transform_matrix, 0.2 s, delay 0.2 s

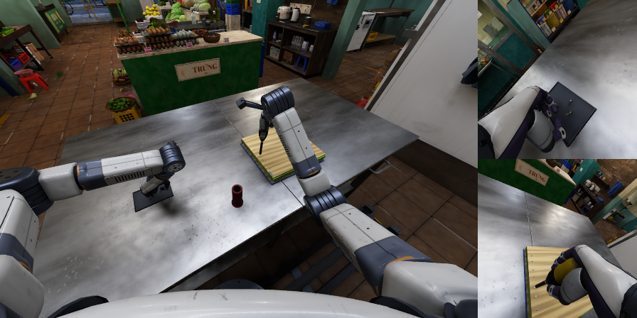R 644 -98 188, 2 5 -100, 98 -17 2, 27, tips 15 24 124, 24 65 125, 6 66 125, -10 43 56, -22 42 51. L 467 323 30, 0 2 -100, 17 -99 -2, 3, tips 18 -34 106, 18 -60 108, 7 -44 74, -10 -41 66, -22 -39 60. Base. Head 0 48. Camera 129 0 600, 67 0 -74, 0 -100 0
right matrix: 0.172 0.985 0.025 0.644 0.984 -0.173 0.046 -0.098 0.049 0.017 -0.999 0.188; gripper: 0.027; thumb: 0.015 0.024 0.124; index: 0.024 0.065 0.125; middle: 0.006 0.066 0.125; ring: -0.010 0.043 0.056; little: -0.022 0.042 0.051
left matrix: 0.986 0.170 -0.001 0.467 0.170 -0.985 0.017 0.323 0.002 -0.017 -1.000 0.030; gripper: 0.003; thumb: 0.018 -0.034 0.106; index: 0.018 -0.060 0.108; middle: 0.007 -0.044 0.074; ring: -0.010 -0.041 0.066; little: -0.022 -0.039 0.060
base: 0.000 0.000 0.000
head: 0.001 0.837

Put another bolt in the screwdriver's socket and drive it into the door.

right matrix: 0.172 0.985 0.025 0.643 0.984 -0.173 0.046 -0.098 0.049 0.016 -0.999 0.190; gripper: 0.012; thumb: 0.019 0.053 0.114; index: 0.021 0.051 0.121; middle: 0.006 0.053 0.119; ring: -0.010 0.044 0.056; little: -0.021 0.041 0.052
left matrix: 0.986 0.166 0.001 0.467 0.166 -0.986 0.015 0.322 0.003 -0.014 -1.000 0.027; middle: 0.006 -0.044 0.074; little: -0.021 -0.039 0.059
